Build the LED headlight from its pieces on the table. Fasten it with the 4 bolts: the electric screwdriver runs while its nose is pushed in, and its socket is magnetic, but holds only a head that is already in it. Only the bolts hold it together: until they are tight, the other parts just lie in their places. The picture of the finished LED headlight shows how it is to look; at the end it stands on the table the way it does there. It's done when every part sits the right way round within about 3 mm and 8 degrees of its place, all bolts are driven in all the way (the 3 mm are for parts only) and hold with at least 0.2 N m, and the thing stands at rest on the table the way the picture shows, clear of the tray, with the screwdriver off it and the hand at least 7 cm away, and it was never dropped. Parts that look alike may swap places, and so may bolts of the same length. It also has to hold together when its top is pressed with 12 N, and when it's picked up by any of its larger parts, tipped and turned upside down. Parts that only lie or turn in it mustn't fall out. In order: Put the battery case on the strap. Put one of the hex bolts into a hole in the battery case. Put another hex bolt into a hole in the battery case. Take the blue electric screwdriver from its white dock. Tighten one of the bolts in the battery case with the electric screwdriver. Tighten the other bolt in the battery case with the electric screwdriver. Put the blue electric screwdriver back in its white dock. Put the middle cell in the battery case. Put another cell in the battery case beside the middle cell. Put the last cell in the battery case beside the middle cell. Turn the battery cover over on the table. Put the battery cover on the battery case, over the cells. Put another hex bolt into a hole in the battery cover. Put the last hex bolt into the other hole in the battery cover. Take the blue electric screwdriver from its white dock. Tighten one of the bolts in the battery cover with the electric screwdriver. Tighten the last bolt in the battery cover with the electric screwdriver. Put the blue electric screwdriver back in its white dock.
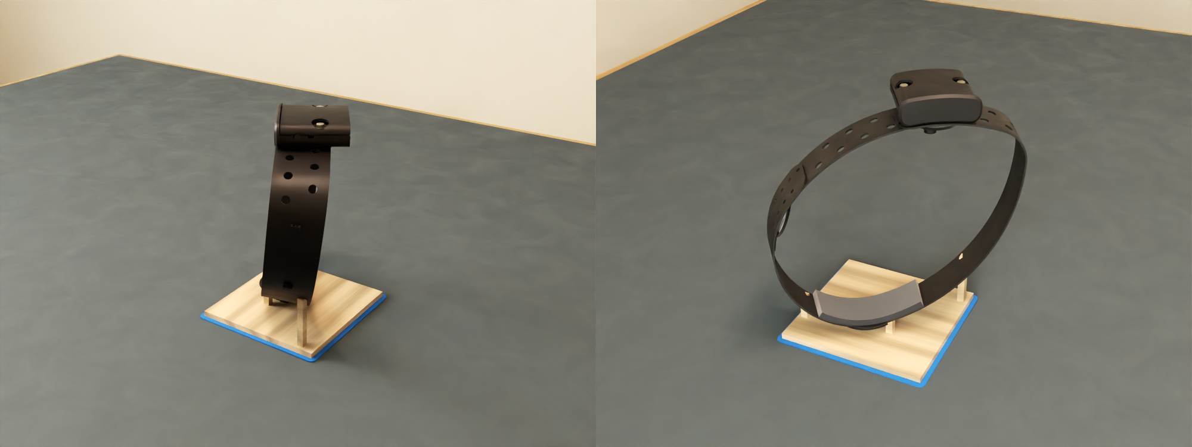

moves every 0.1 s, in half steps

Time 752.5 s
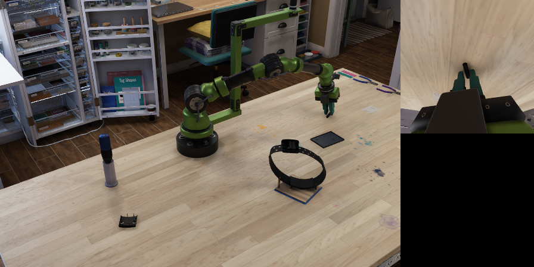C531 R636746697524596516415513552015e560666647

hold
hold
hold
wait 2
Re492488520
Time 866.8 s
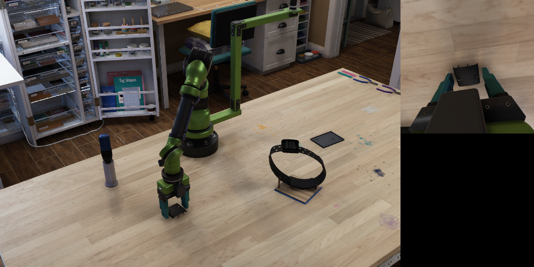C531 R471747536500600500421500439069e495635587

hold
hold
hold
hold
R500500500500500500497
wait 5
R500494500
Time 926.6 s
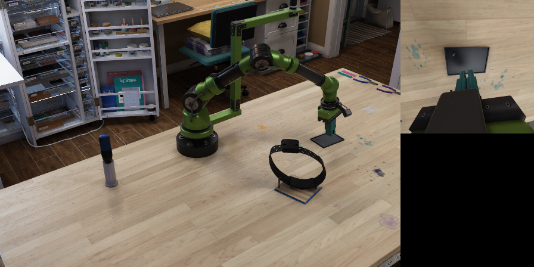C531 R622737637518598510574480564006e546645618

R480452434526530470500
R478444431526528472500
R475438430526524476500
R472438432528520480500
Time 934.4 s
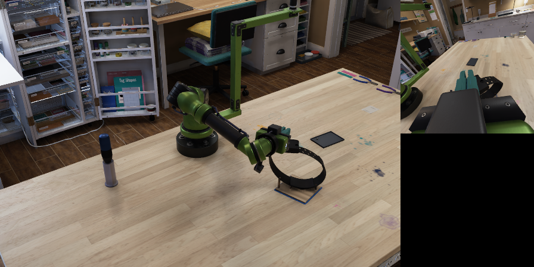C531 R562687562553521582584501446006e479657569

R500510500
R499518503
R500522504498500501500
R501522502
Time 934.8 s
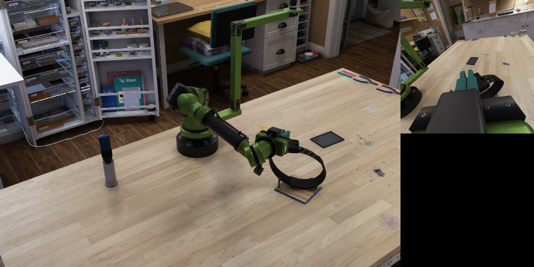C531 R562691563552521582584501446006e479658569

R501522502498500501500
R501520502
hold
R500504500
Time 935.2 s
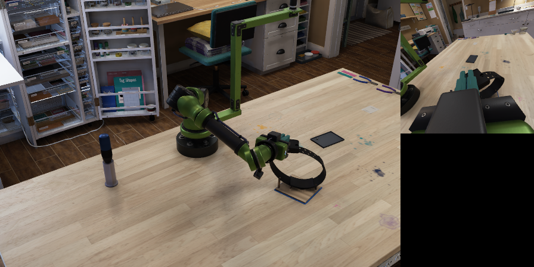C531 R562694563552522582584501446006e479659568

hold
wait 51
R500502500
hold
R500502500
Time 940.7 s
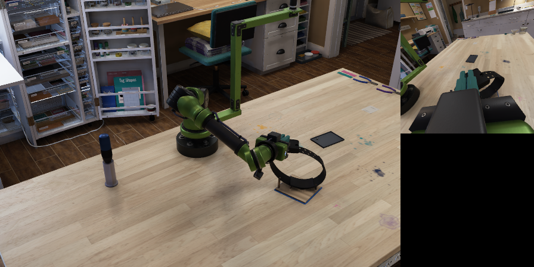C531 R562695563552522582584501446006e479660568

R500502500
R500504500
hold
R500502500
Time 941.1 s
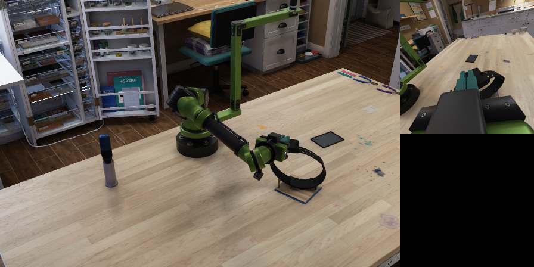C531 R562695563552522582584501446006e479660568

hold
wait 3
Re491510495
R500500500500500500514
R500500500500500500504
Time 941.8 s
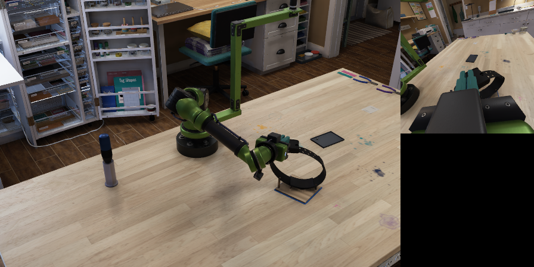C531 R562696563552522582584501446006e478661567

R500500500
hold
hold
hold
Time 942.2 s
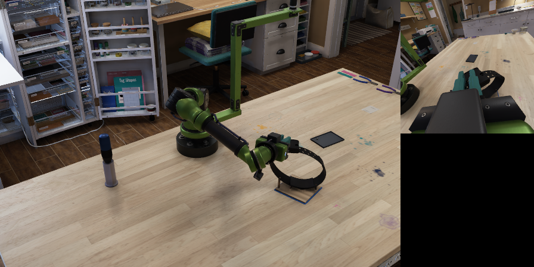C531 R562696563552522582584501446010e478661567

hold
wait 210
R500492500
R500482500500500500490
R504474500500504504500
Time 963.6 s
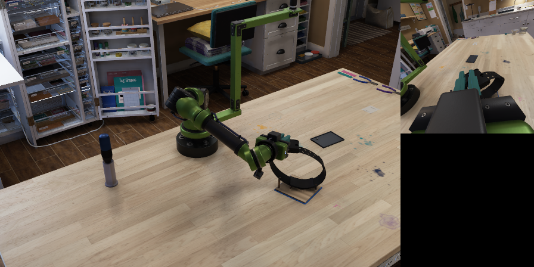C531 R562694563552522582584501446010e478660568

R512472503498508510500
R526474508495516518500
R540480514495526527500
R553488523495534536500
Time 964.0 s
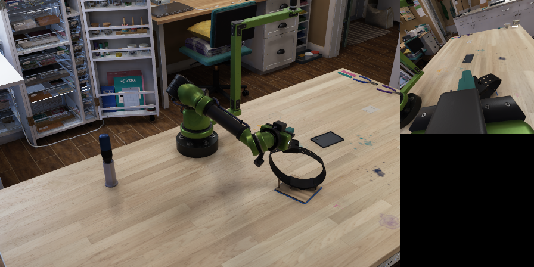C531 R568688565558532575576510436000e479650573

R560496529495538540500
R565506533497540544500
R566514539497540546500
R563522548500540547500
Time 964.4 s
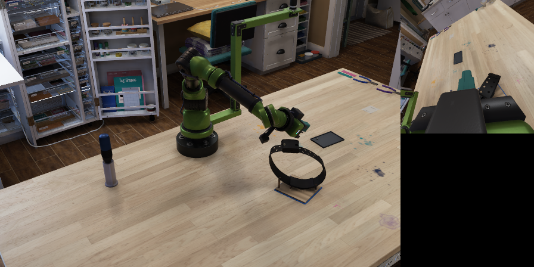C531 R582689572563554556548529417000e488634587

R556530553504540545500
R551536555506540544500
R545540556508538545500
R541544558512538543500
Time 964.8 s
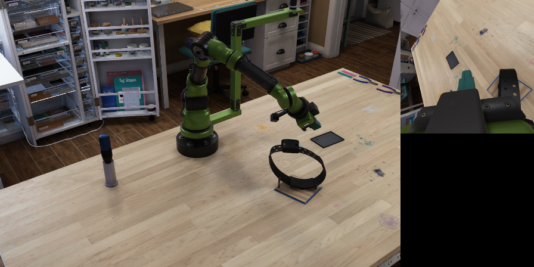C531 R594697584555573541510543410000e500627599

R537550562512536543500
R534556566514536542500
R531560569514538542500
R527560569511540541500
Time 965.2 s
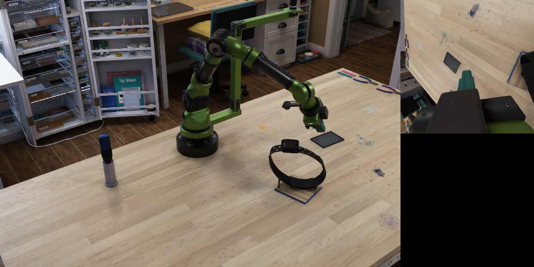C531 R601709599540585536471549418000e513628604

R522560569511540541500
R519558568508542540500
R518556569506546539500
R515552568502550537500
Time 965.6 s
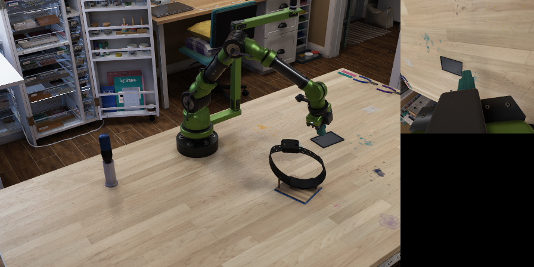C531 R606722614523592531433538436000e526631611

R511548565499550534500
R509544560495552531500
R509542556492554526500
R508536554489554523500
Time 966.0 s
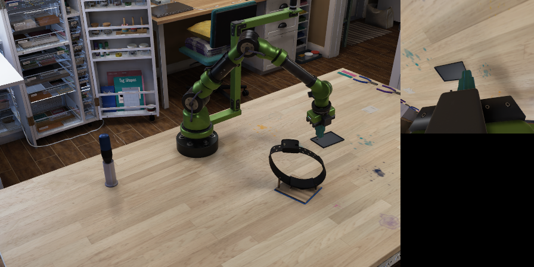C531 R608732627510597521407517467000e536635622

R506532550485554520500
R505526547484550517500
R504520540484546512500
R503514530485538510500e516512532
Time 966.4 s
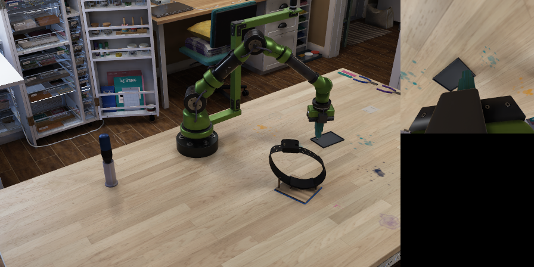C531 R609738637503600507400503503000e542638635

R501512521487528506500
R500508513493518503500e506506508
hold
hold
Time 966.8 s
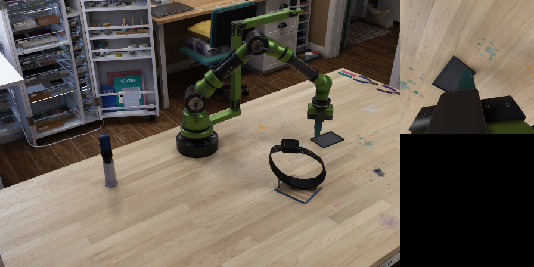C531 R609740640500600500401500517000e544640637

hold
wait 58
R502508504
R503516510e510510497
R502520513498502501500
